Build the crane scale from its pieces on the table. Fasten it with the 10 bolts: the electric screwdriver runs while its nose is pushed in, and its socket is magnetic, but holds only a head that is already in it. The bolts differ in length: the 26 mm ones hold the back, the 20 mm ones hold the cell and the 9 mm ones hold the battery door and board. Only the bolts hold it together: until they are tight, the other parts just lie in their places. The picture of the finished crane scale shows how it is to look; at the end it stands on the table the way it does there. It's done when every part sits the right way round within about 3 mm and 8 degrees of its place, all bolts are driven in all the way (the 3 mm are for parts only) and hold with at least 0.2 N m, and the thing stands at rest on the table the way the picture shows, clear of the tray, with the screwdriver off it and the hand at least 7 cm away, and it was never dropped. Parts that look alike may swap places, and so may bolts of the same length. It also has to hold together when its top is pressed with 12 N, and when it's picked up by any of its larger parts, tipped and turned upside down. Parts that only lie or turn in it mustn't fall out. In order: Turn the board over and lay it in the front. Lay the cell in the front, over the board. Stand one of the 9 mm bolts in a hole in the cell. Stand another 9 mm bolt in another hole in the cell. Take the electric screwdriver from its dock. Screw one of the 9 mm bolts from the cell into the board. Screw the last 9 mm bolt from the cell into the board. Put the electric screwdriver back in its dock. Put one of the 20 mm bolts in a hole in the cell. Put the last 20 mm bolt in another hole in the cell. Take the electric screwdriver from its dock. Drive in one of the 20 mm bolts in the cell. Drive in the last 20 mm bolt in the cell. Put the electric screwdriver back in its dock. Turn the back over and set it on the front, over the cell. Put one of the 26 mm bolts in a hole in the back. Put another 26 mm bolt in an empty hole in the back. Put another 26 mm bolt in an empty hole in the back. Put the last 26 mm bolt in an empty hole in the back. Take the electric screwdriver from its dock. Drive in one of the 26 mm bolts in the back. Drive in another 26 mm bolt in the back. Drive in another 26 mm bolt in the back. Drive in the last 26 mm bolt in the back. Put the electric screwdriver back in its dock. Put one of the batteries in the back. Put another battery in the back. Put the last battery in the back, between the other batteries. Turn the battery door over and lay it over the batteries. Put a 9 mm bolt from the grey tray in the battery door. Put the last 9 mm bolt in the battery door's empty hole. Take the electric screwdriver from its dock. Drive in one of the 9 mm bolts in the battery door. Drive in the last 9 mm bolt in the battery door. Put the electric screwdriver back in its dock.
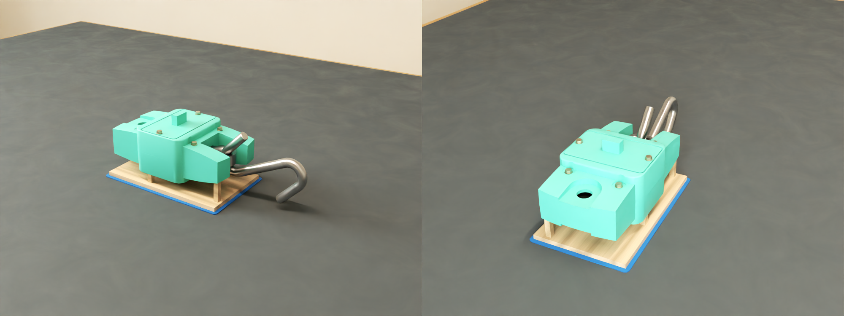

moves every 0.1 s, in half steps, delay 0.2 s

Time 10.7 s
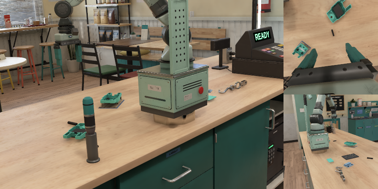C515 R420567653501600500430500428094e489465657

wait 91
R499498502
R501490509
R502482524501500503460
R507484551502498505460
R511492574504496508460
R517498593505496510460
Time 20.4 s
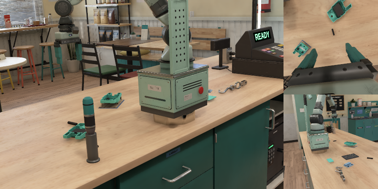C515 R420565655500600500430500428094e490464657

R523504600505496510460
R529510602505496508472
R533514601505496508500
R536514594505494510500
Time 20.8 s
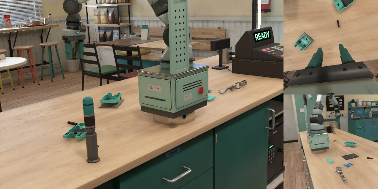C515 R423565671494600502432498426054e495461663

R542516596505494510500
R544518590505496508500
R548520592507496509500
R554524592507496511500
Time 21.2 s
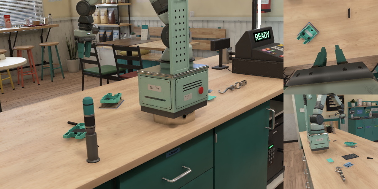C515 R431568695486599505436495423031e501460671

R557526589505496510500
R560526586505496508500
R562524580505496508500
R568526578507496509500
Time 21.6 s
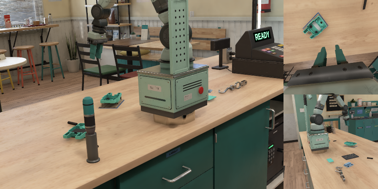C515 R441572712479597509438494422031e505459679

R569526574507496509500
R572526571505496508500
R577526568505496508500
R580526567505496508500
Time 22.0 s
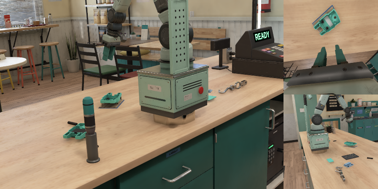C515 R456579732471595512442493419031e513460690

R581524565507496509500
R583522558505496508500
R588524555505498508500
R590524552507498509500
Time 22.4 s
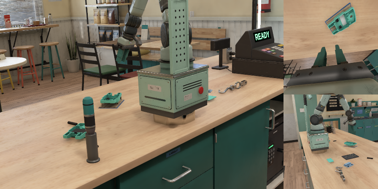C515 R473584746464592515445492417031e528463705

R593526549507496509500
R593526549505496508500
R591526544505496508500
R595526537507498509500
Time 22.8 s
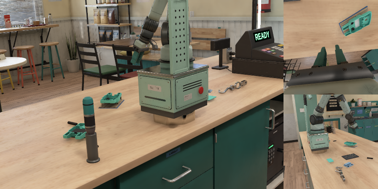C515 R492589757458589519448493415031e552470715

R598526534507498509500
R598528529505496508500
R596528524505496508500
R601530522507496509500
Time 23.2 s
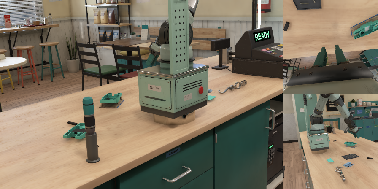C515 R512595766451585522450493414031e576481717

R598528517507496509500
R602530512507498509500
R602532507507498509500
R601532503507496509500
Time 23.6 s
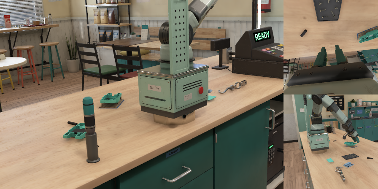C515 R530600771446581524453494412031e597494711

R597532497505496508500
R600534494505498508500e554560450
R599536491507498509500
R596538488508496507500
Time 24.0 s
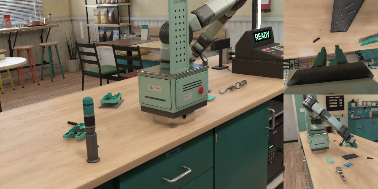C515 R555607772439575527456496410031e614509700

R595542485508496507500
R585540484505498508500
R574542482506498506500
R559540483504498506500
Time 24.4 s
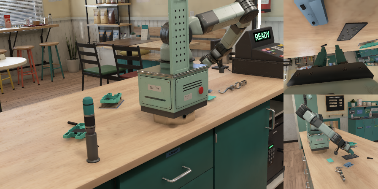C515 R576615769434569529458498409031e623523690

R549538484503500503500
R532538488503500503500
R515536495
R503526499
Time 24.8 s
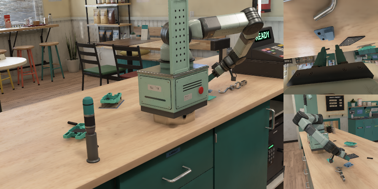C515 R589624766430565531459500409031e627535684

R500514500
R500506500
hold
hold
